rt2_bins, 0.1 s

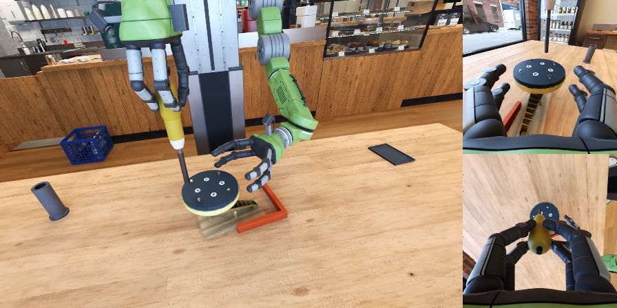R 599 -115 324, -1 -1 -100, -95 30 1, 9, tips 19 -12 145, 18 12 144, -18 12 144, -18 -13 144. L 556 -10 133, 50 -86 -11, -87 -50 0, 110, tips 19 63 147, 18 -63 147, -18 -62 147, -18 62 147. Base. Camera 971 -53 437, -84 8 -53, 14 99 -7

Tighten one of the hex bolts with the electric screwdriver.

0 134 146 128 129 129 136 255 128 128 128 128 128 128 128 128 128 128 128 127 128 128 128 128 128 128 34 128 128 128 128 128 128 128 128 128 128 128 128 128 128 128
